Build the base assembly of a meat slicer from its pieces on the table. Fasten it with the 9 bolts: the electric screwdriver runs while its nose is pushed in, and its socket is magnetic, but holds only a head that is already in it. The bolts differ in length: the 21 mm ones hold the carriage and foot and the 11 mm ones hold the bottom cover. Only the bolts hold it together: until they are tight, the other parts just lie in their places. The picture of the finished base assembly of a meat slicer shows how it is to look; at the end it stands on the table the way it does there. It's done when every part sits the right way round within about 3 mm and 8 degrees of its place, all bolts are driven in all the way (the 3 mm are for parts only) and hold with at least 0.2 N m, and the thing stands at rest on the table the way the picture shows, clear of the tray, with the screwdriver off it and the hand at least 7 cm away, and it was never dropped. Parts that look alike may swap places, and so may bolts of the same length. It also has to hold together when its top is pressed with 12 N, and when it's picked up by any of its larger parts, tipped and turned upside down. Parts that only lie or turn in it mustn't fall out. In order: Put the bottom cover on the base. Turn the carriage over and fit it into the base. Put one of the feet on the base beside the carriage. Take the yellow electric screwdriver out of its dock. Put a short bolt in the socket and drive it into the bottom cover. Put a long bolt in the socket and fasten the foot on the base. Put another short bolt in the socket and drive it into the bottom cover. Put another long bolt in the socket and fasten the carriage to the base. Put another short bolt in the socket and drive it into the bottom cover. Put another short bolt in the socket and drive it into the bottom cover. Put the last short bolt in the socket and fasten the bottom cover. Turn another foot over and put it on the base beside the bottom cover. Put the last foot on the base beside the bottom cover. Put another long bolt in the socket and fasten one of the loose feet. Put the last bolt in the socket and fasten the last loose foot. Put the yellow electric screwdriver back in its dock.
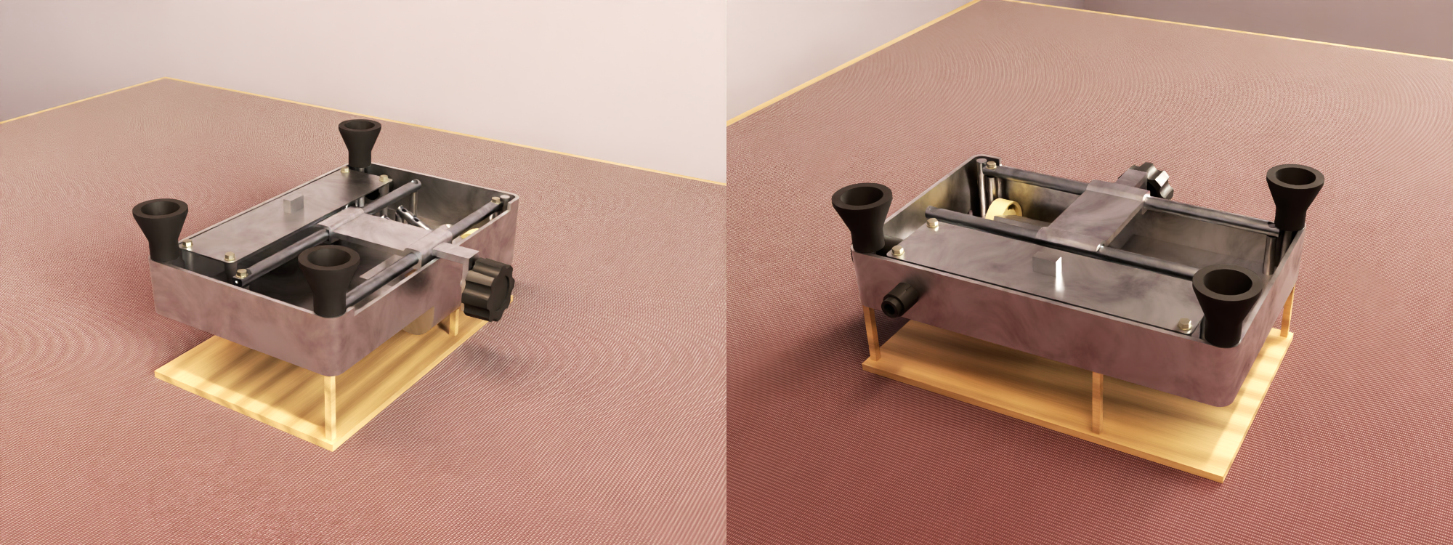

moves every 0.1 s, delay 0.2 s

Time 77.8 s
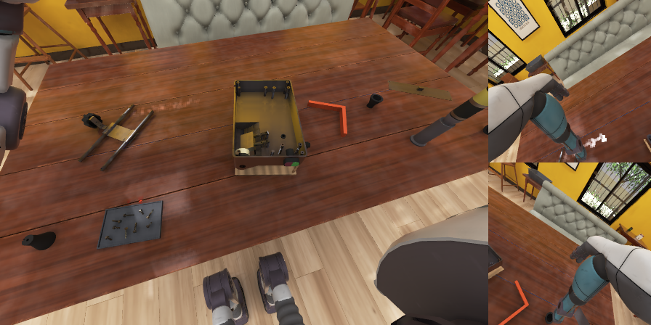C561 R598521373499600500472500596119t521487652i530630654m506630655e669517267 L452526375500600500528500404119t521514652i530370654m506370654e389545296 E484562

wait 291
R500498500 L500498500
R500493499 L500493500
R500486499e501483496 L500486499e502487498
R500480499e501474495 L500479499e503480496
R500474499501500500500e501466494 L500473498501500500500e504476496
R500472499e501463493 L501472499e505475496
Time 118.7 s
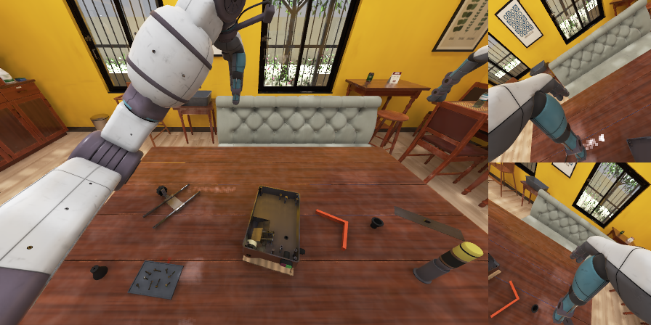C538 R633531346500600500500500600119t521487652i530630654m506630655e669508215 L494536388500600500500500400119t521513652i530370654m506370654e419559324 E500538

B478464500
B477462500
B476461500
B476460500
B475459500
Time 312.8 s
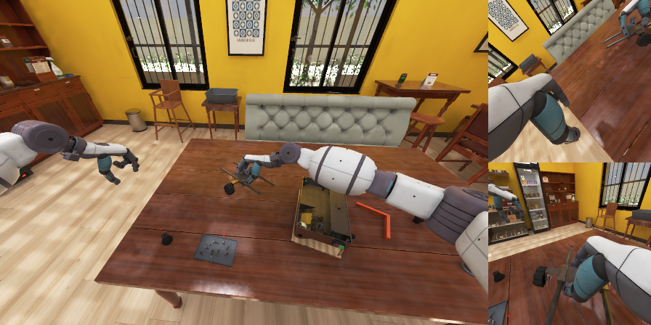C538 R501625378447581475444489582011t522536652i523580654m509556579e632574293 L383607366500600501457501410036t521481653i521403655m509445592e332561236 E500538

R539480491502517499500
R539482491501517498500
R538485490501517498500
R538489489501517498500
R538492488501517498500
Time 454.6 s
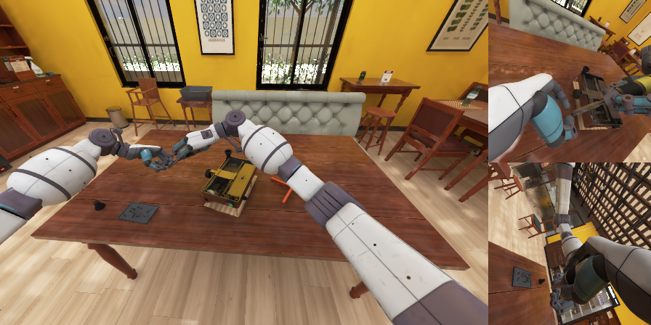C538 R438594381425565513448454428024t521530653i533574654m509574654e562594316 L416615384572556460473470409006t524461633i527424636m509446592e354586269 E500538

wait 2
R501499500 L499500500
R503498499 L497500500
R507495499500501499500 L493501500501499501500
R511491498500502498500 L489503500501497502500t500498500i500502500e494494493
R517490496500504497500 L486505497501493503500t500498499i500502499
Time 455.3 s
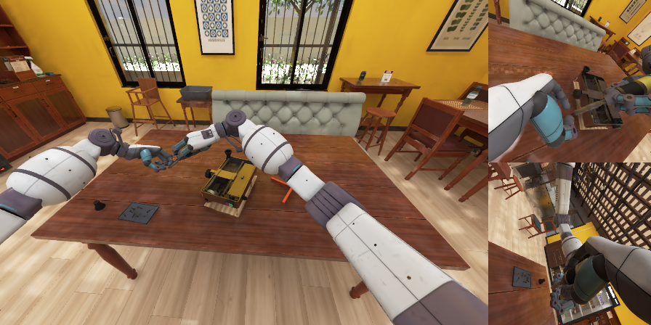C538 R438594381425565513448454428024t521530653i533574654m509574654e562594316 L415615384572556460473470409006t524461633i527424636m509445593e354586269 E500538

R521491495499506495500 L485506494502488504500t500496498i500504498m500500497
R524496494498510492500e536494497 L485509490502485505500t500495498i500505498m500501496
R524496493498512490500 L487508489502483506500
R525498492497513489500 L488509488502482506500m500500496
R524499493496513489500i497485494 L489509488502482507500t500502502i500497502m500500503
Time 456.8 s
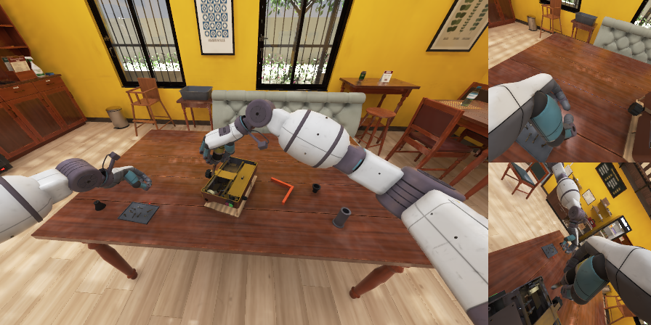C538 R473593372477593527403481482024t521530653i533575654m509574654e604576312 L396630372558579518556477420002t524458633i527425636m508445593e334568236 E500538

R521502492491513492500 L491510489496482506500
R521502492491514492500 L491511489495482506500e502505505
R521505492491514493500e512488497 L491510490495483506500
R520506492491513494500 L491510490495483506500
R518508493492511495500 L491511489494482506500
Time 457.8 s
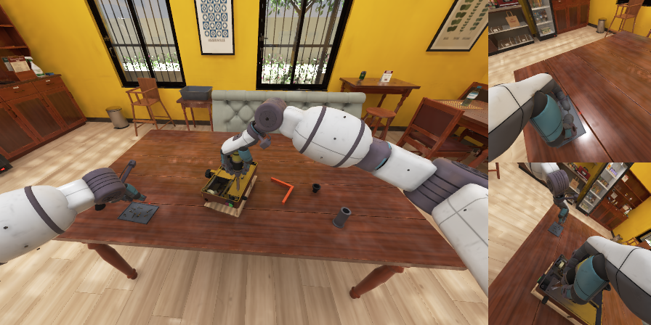C538 R493601364505600504403504525024t521530653i533575654m509574654e615567309 L385640362525591533595484473002t524458633i527425636m508445593e336574239 E500538

L492511490492482503500
Ri498486495 L492510490492483503500e511513517
L492511490492483502500
L493511490492482502500
L492513490492482502500
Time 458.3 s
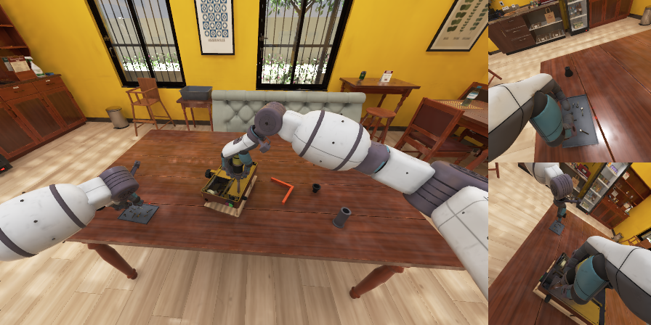C538 R493603364505600503403504525024t521530653i533575654m509574654e615569308 L380646356511595528599487505002t524458633i527425636m508445593e340581245 E500538

L493513491492484501500
L494515493494488500500
L496516495495492500500
L498514497497495500500
R500499500 L500510499
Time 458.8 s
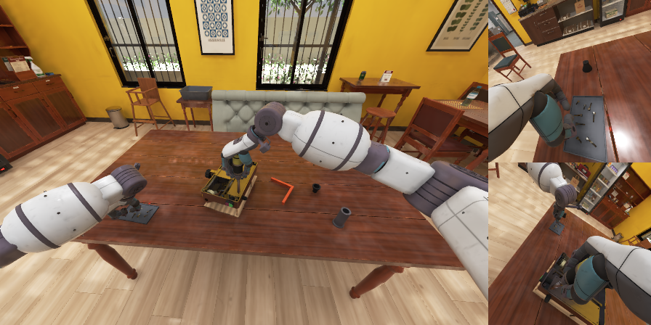C538 R493604364505600503403504525024t521530653i533575654m509574654e615569308 L375653352503598519594491534002t524458633i527425636m508445593e346589251 E500538

L500506499
L500502499e499497501
hold
hold
L500500500
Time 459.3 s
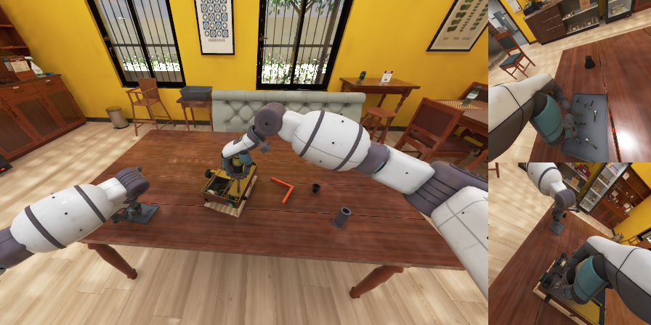C538 R493604364505600503403504525024t521530653i533575654m509574654e615569308 L375656351503598518593491536002t524458633i527425636m508445593e347590252 E500538

hold
hold
hold
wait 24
Rt501521495
hold
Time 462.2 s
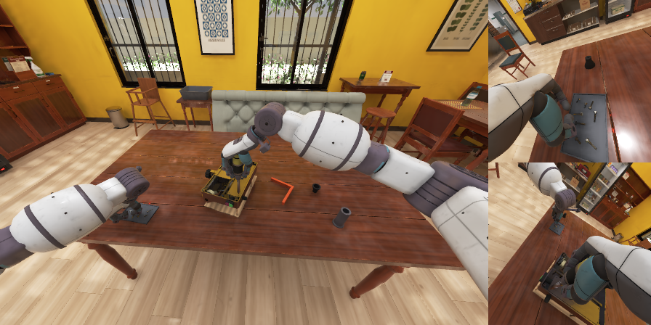C538 R493604364505600503403504525024t521530653i533575654m509574654e615569308 L375656351503598518593491536002t524458633i527425636m508445593e347590252 E500538

hold
Rt502521495
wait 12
R499499500500501499500
R496501501499501496500
R492504502498500493500
R490505502498500492500
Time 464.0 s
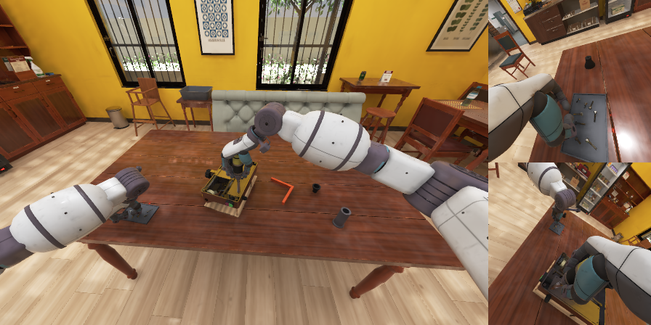C538 R493604364506600503403505526024t521530653i533575654m509574654e615569308 L375656351503598518593491536002t524458633i527425636m508445593e347590252 E500538

R491505502498500493500
R494504501499500495500
R497503501500500497500
R499502500
hold
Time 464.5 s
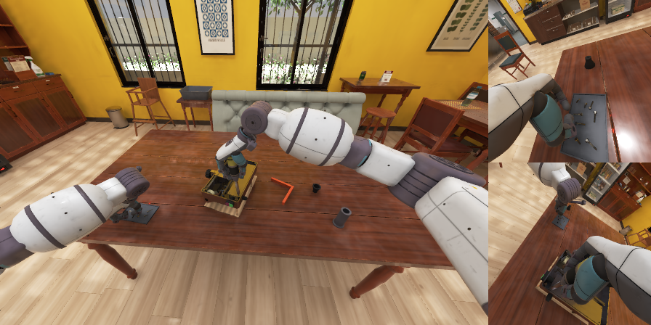C538 R490607365518598500405517525024t521530653i533575654m509574654e606566314 L375656351503598517593491536002t524458633i527425636m508445593e347590252 E500538

R498500500
hold
R499499500500500501500
R502498499500500502500
R503498499501500503500
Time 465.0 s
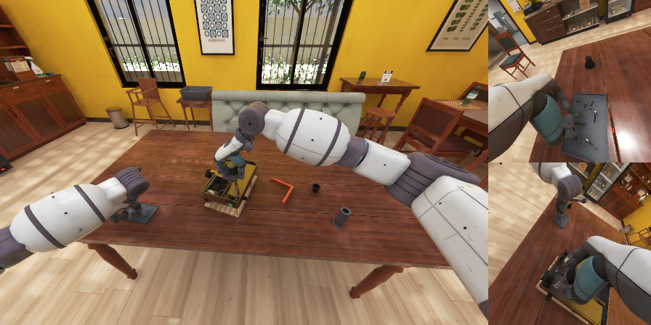C538 R489608365518598500405517525024t521530653i533575654m509574654e606566314 L375656351503598518593491536002t524458633i527425636m508445593e347590252 E500538

R503498499501500503500
R503498499501500502500
R502498499501500502500
R502499499500500502500
R503499499500500502500
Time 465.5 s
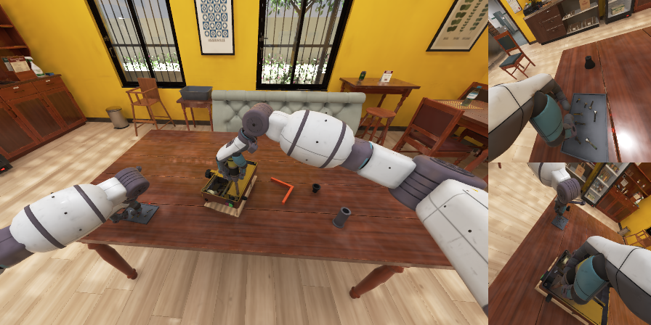C538 R490607365514599501404513526024t521530653i533575654m509574654e608568312 L375656351503598518593491536002t524458633i527425636m508445593e346590252 E500538

R503499499500500502500e507499496
R503499499501500503500
R503499499
R503500499500500502500
R503499500500500502500
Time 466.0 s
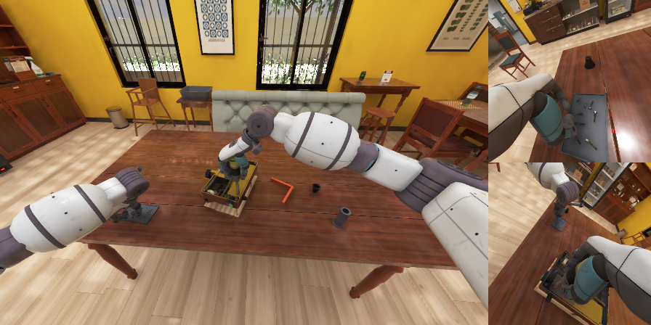C538 R491607365510599502404509526024t521530653i533575654m509574654e611568310 L375656351503598518593491536002t524458633i527425636m508445593e347590252 E500538

R503498500501500502500t503521495
R502498499501500503500
R502498499
R502499499500500502500
R502498500
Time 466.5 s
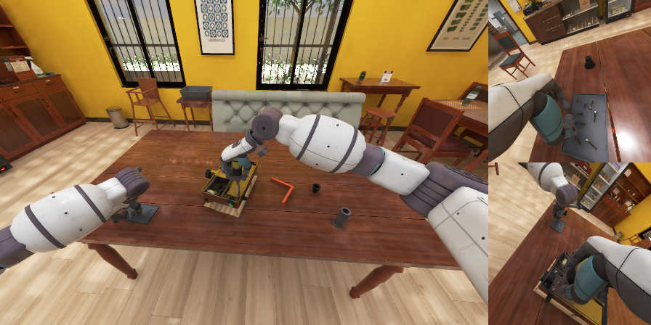C538 R493608364506600503404505526024t521530653i533575654m509574654e614570308 L375656351503598518593491536002t524458633i527425636m508445593e347590252 E500538

R501499500
R500499500
R500501500
hold
Ri498487495
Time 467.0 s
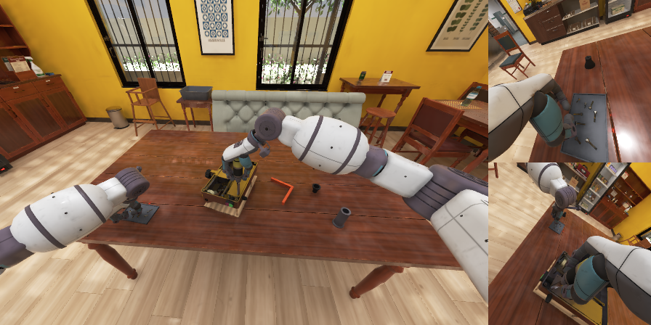C538 R493608364504600503403503526024t521530653i533575654m509574654e615571307 L375656351503598518593491536002t524458633i527425636m508445593e347590252 E500538

hold
hold
hold
hold
hold
hold
hold
hold
hold
hold
hold
hold
Rt502521495
hold
hold
Rm499492496
hold
hold
hold
Rm500492497
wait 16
Rt501521494
hold
hold
hold
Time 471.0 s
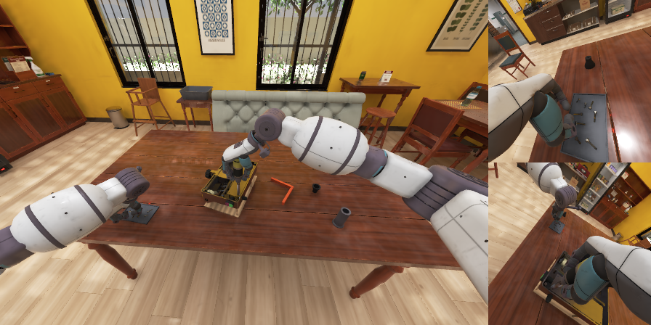C538 R493608365504600503403503526024t521530653i533575654m509574654e615571307 L375656351503598518593491536002t524458633i527425636m508445593e347590252 E500538

Rt502521495
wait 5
R500499499501500500500
hold
R500500499501500499500
R500500500
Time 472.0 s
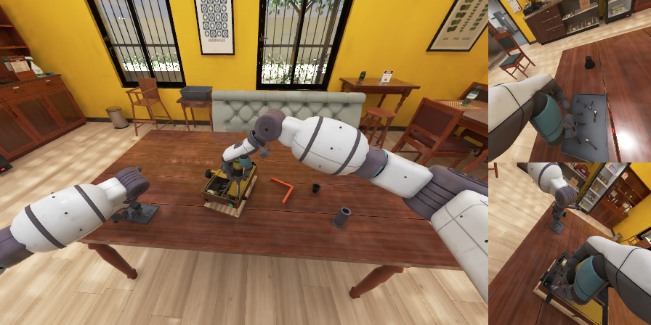C538 R493608364504600504403503526024t521530653i533574654m509574654e615571307 L375656351503598518593491536002t524458633i527425636m508445593e347590252 E500538

hold
R501500501
R501501500
R500502500
R500503499
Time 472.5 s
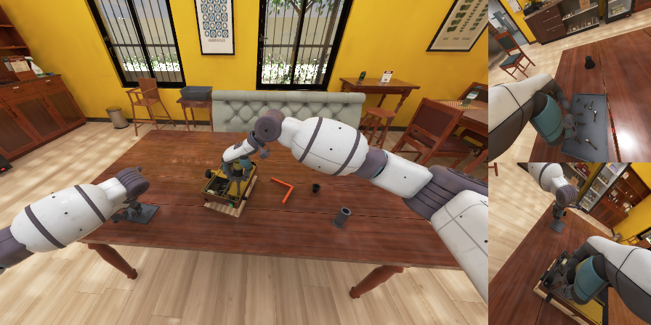C538 R493609364505600504403504526024t521530653i533575654m509574654e615571307 L375656351503598518593491536002t524458633i527425636m508445593e347590252 E500538

hold
R500503500
R500503500
hold
R500503499
hold
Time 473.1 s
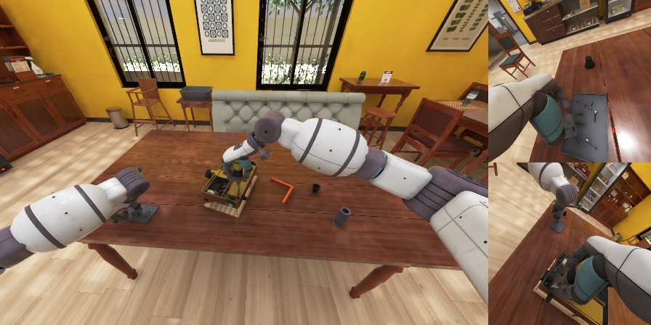C538 R493609364505600504403504526024t521530652i533574654m509574654e615572307 L375656351503598518593491536002t524458633i527425636m508445593e347590252 E500538

R501503500
R502503500
R501504501
hold
hold
hold
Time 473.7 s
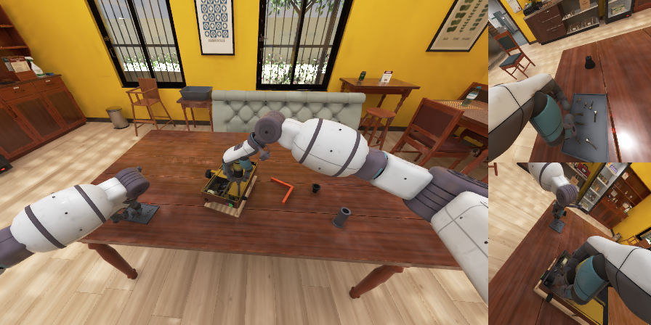C538 R493610365505600504403503526024t521530652i533574654m509574654e615572307 L375656351503598518593491536002t524458633i527425636m508445593e347590252 E500538

R500504500
hold
hold
hold
hold
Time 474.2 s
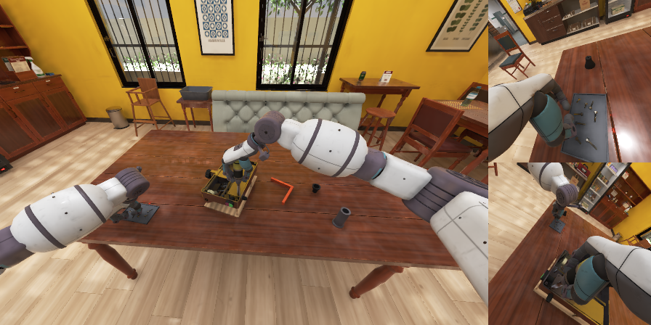C538 R493610365505600504403504526024t521530652i533574654m509574654e615572307 L375656351503598518593491536002t524458633i527425636m508445593e347590252 E500538

hold
R500504500
hold
hold
hold
